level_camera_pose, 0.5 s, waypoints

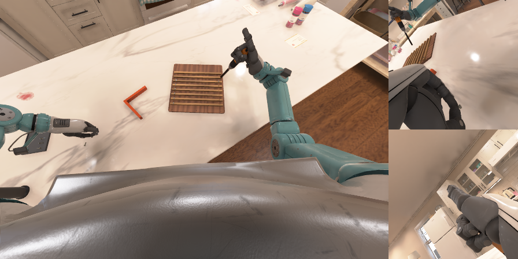R 116 312 388, -92 -15 -37, -27 -43 86, 0, tips 66 95 79, 22 38 60, 5 35 56. L -428 519 184, 6 100 2, -96 7 -28, 0, tips 18 -39 106, 19 -51 108, 6 -45 63. Base. Head -4 68. Camera 550, 0 93 38, 100 0 0
R529578347408485463473457586000t500500500i500500500m500500500 L393630296506600502404507472000t500500500i500500500m500500500 B500500500 E500500

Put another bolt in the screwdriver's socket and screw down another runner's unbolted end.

R522579344409494460467455583000t498501500i500502499m500504499 L396629299506600500404506471000t500494498i501505497m500500501
